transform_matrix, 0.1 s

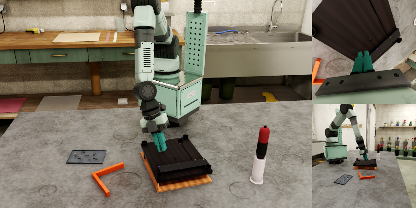R 374 246 106, -1 35 -94, -41 85 33, 6. Camera 1141 840 712, -71 -58 -40, -63 78 0
matrix: -0.912 -0.410 -0.012 0.374 -0.387 0.852 0.353 0.246 -0.135 0.326 -0.936 0.106; gripper: 0.006

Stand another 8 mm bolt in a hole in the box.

matrix: -0.768 -0.631 0.114 0.363 -0.578 0.758 0.303 0.283 -0.277 0.167 -0.946 0.112; gripper: 0.000
